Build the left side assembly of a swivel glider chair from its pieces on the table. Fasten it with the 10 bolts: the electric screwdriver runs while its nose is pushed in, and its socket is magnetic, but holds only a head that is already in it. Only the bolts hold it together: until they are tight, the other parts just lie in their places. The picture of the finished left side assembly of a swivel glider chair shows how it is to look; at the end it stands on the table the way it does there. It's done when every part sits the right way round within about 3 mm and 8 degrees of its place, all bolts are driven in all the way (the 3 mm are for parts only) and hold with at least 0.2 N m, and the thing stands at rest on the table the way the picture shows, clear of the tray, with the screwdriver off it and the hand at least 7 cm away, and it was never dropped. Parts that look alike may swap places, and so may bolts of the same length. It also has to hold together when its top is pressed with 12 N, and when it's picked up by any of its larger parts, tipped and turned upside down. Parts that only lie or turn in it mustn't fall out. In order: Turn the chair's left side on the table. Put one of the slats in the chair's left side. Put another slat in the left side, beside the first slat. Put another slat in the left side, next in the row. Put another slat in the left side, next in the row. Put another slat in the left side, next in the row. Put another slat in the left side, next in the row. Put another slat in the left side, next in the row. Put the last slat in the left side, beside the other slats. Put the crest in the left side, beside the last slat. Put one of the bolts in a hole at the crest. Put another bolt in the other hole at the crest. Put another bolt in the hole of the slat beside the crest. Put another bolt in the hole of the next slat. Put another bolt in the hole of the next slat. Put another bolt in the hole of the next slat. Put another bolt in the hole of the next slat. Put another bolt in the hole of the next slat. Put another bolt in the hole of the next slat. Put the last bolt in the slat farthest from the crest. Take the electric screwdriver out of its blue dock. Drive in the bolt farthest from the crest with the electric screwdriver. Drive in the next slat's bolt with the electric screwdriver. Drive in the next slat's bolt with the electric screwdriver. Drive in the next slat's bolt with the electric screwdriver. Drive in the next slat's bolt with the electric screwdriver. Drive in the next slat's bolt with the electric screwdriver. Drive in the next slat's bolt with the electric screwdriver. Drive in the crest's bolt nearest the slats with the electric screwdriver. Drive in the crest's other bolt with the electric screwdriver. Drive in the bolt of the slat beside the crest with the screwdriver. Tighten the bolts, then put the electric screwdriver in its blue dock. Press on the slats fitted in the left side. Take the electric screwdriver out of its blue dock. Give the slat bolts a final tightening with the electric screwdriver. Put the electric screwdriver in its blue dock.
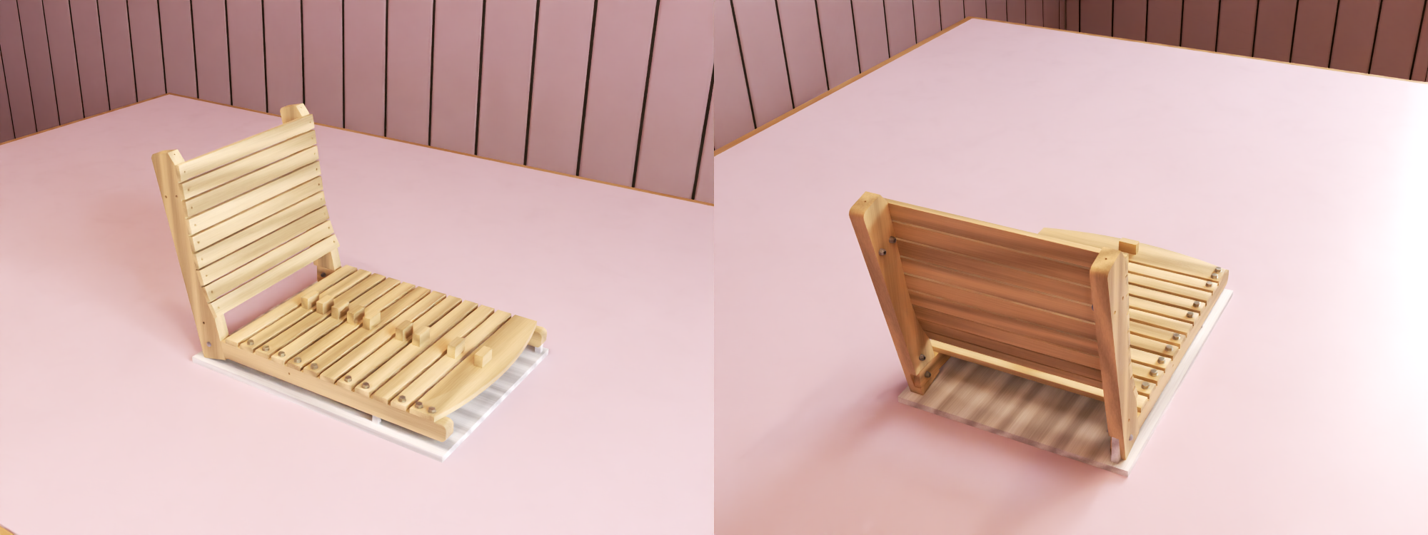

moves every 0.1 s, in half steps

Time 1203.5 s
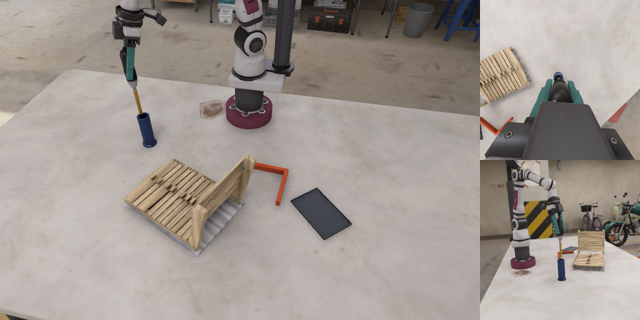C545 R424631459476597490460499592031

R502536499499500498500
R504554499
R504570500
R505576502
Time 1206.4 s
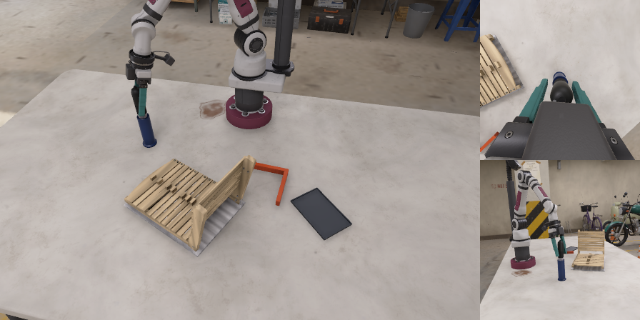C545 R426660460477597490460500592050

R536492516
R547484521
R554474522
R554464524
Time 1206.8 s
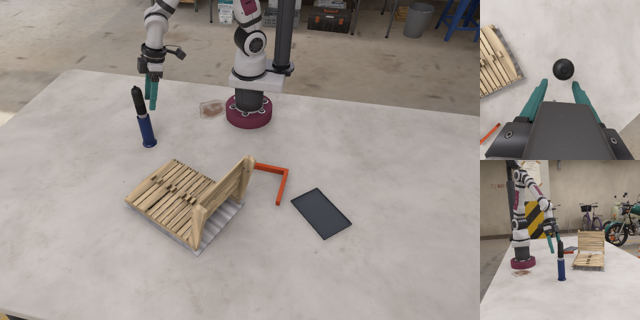C545 R435657463477597490460500592050

R552462523
R539470519
R527482513
R513492506
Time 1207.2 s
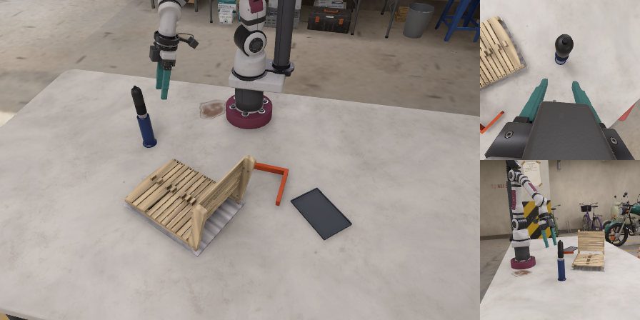C545 R443651467477597490460500592050

R505498502
hold
hold
hold
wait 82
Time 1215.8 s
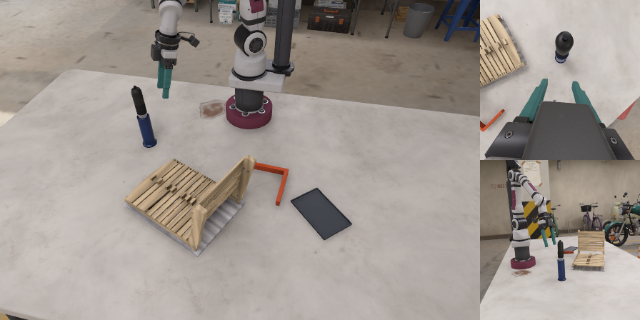C545 R444651468477597490460500592050

R500500494500498500490
R502500482501494497500
R505506462504490494500
R507516435506484489500
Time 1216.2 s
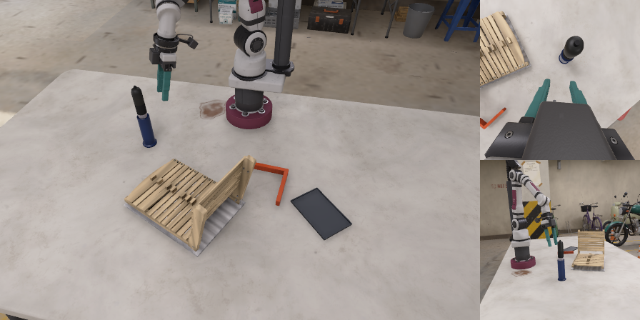C545 R444651462480598492456499590040

R512528414506478487500
R516536402504476488500
R519542398505476490500
R520544396505476490500
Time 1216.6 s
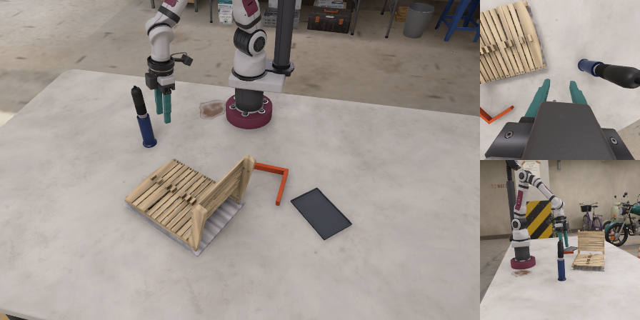C545 R447659443490599495442498581040

R519544394503478490500
R524542394503478490500
R524544396502478493500
R523546397502480493500
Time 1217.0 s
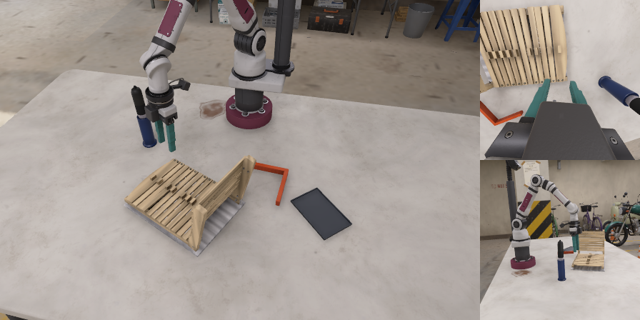C545 R452668422496600498430498571040

R519546400502480493500
R517548406502480495500
R515548417500482496500
R511540440501488497500
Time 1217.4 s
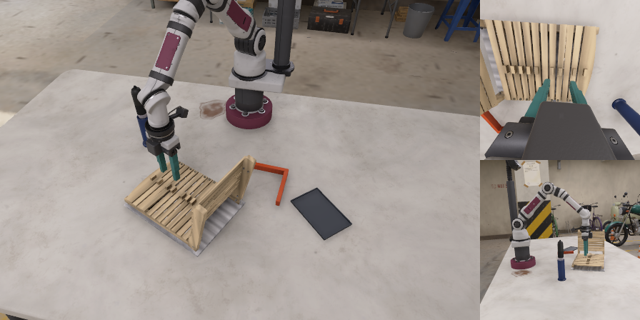C545 R455678404500600502421499562040

R506528466499494498500
R501514485497496499500
hold
hold
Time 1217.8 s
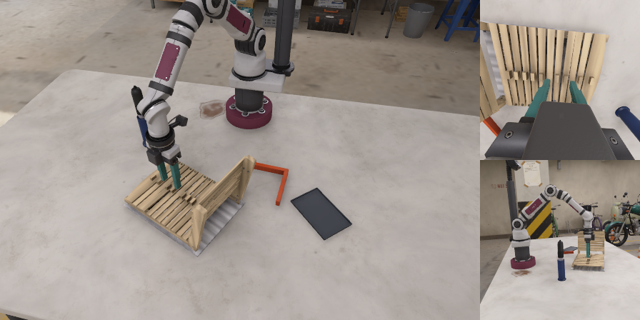C545 R455680401500600501420500560040

hold
hold
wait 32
R500502500500500500496
R498508501
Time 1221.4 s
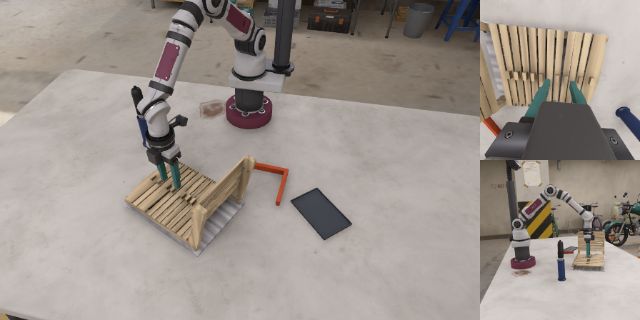C545 R455680401500600501420500560036

R496516500
R496524500
R496526501500498500500
R498520501
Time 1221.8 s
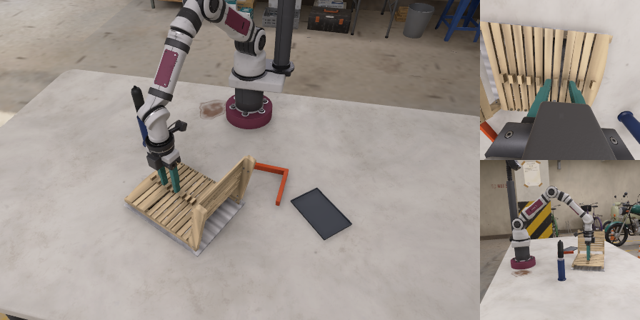C545 R454685401501600501420500559036

R500512500
R499506498
hold
hold
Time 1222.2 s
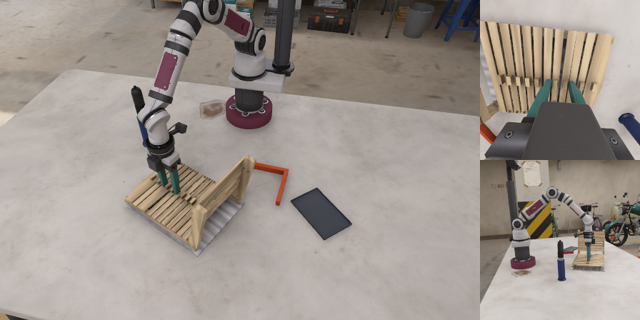C545 R454686401501600501420500559036

R500500500500500500489
hold
hold
hold
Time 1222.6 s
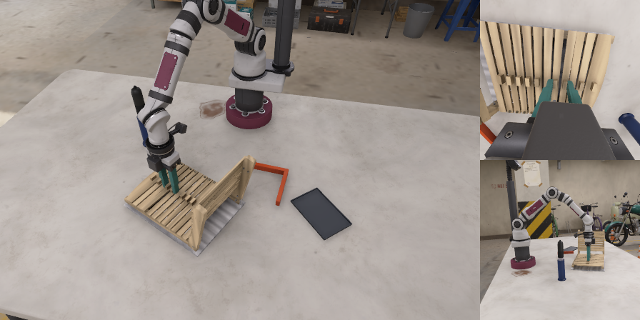C545 R454686401501600501420500559027

hold
hold
hold
hold
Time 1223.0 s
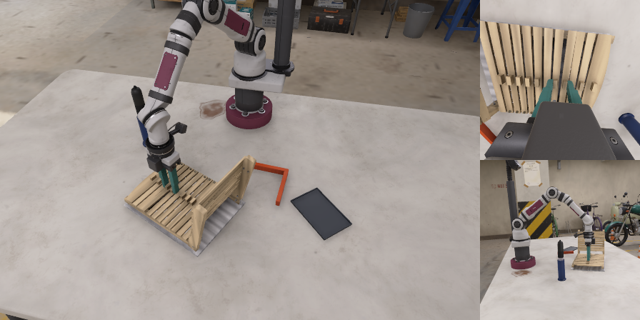C545 R454686401501600501420500559027

hold
hold
hold
hold
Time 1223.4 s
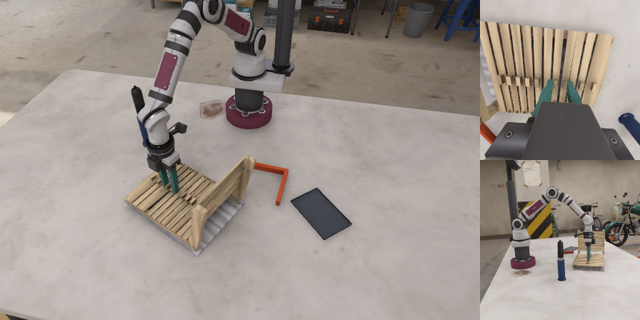C545 R454686401501600501420500559027

hold
hold
hold
hold
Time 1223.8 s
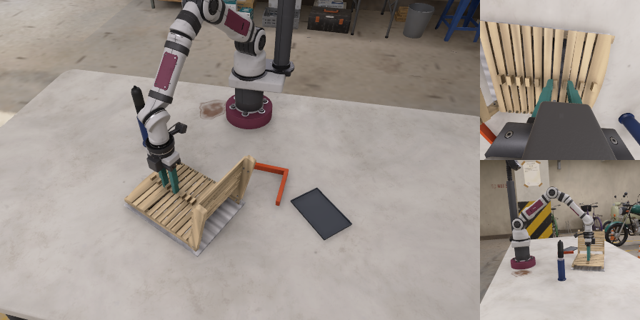C545 R454686401501600501420500559027

hold
hold
hold
hold
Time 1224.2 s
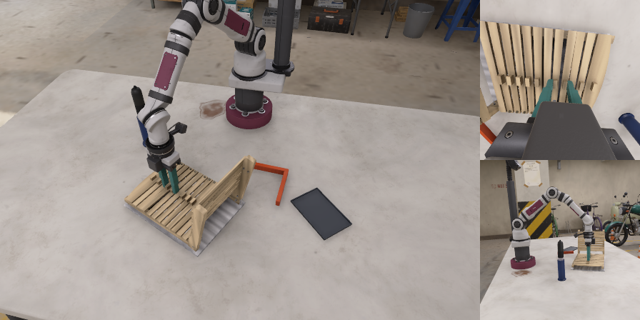C545 R454686401501600501420500559027

hold
hold
hold
hold
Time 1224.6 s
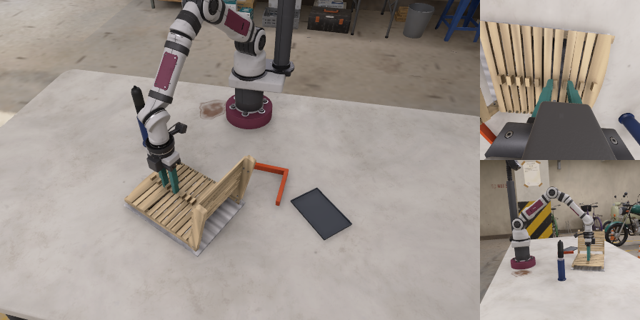C545 R454686401501600501420500559027

hold
hold
hold
hold
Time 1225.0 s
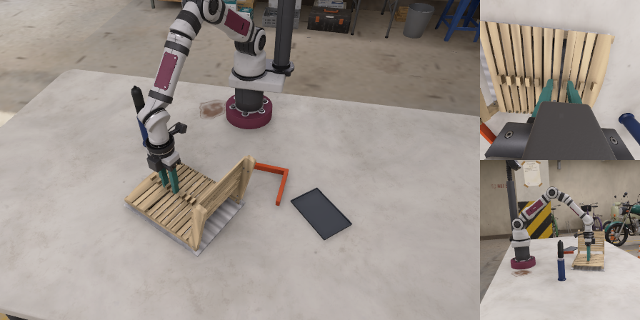C545 R454686401501600501420500559027

hold
hold
hold
hold
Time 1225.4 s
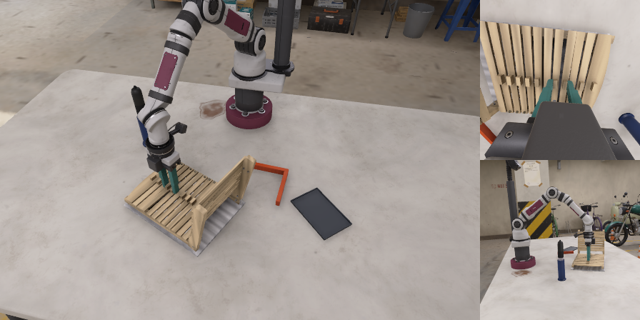C545 R454686401501600501420500559027

hold
hold
hold
hold
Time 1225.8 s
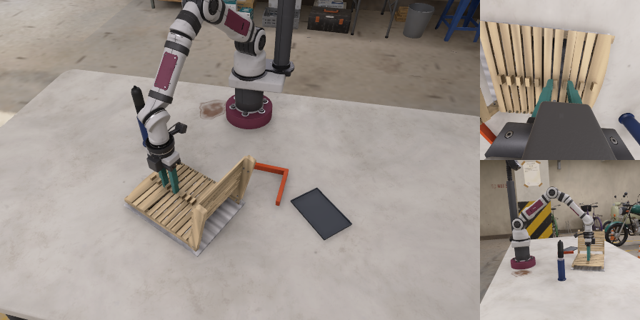C545 R454686401501600501420500559027

hold
hold
hold
hold
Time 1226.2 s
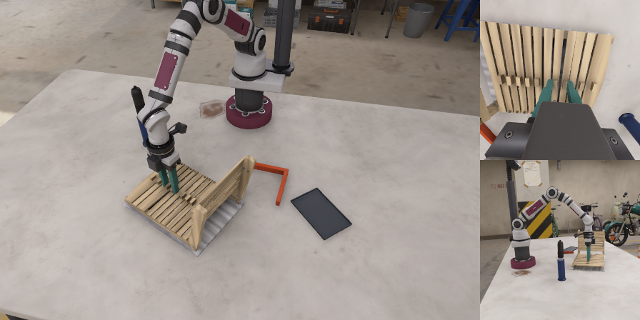C545 R454686401501600501420500559027

hold
hold
hold
hold
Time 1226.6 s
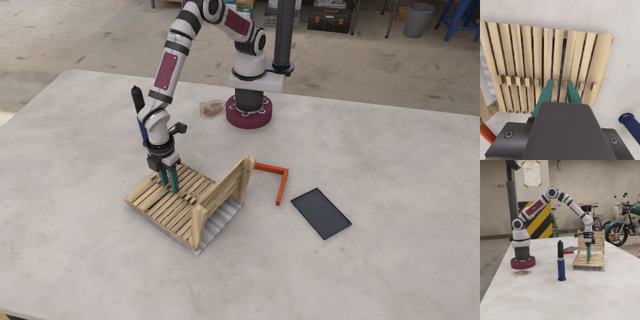C545 R454686401501600501420500559027

hold
hold
hold
hold
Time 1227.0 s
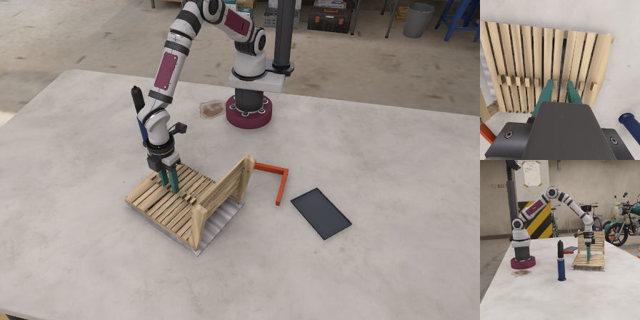C545 R454686401501600501420500559027

hold
hold
hold
hold
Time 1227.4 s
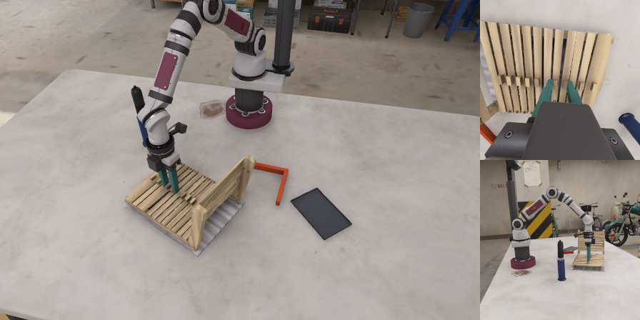C545 R454686401501600501420500559027

hold
hold
hold
hold
